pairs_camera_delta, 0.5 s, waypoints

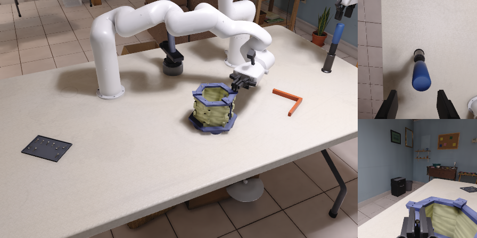R 218 -129 1223, -58 47 -67, -81 -38 44, 6. L 732 -469 1457, 0 79 62, -86 31 -40, 56. Camera 1572, 0 -79 -62

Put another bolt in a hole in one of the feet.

R: position x=+0 y=+3 z=+2 grip=-6
